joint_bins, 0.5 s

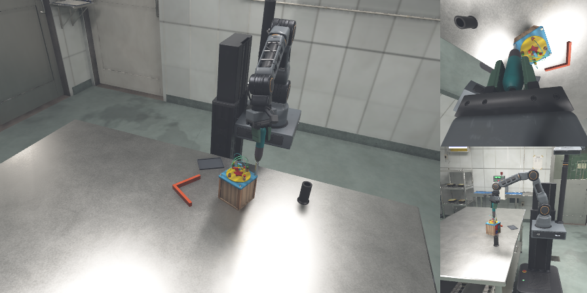R joints 89 15 100 10 58 129, 97 -463 289, 15 -15 -98, -68 -74 0, 30. Torso joints 480. Base. Camera 270 -1441 872, -27 80 -54, 94 35 5

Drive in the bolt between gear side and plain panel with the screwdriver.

127 128 128 128 128 129 0 128 128 128 128
